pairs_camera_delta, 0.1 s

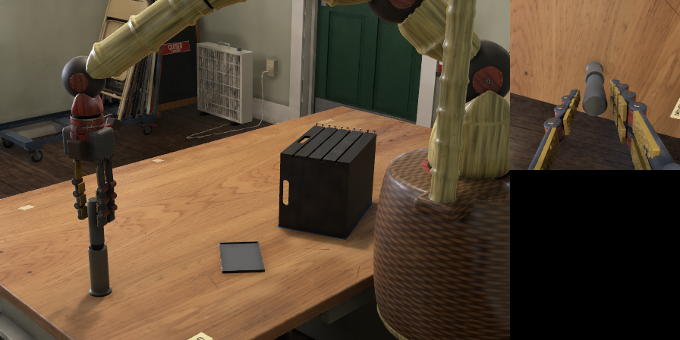R -328 85 1488, -1 94 34, 90 15 -40, 45. Base. Camera 778, 1 -94 -34

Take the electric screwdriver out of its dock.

position x=+0 y=+24 z=+8 grip=+1 | base forward=+0 left=+0 turn_left=+0.0
